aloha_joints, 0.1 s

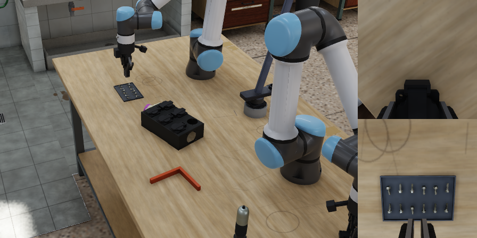R joints -14 -5 132 128 90 -14, 460 -379 871, 2 1 -100, 0 100 1, 8. L joints -100 -2 141 138 90 -135, 135 780 815, 0 0 -100, -58 -82 0, 49. Camera 1084 1538 1946, -35 -76 -55, -91 41 2
[-1.739, -0.042, 2.455, 2.416, 1.570, -2.355, 0.57, -0.242, -0.088, 2.307, 2.229, 1.566, -0.245, 0.10]

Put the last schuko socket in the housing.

[-1.739, -0.054, 2.452, 2.400, 1.570, -2.355, 0.41, -0.243, -0.088, 2.307, 2.230, 1.566, -0.245, 0.11]
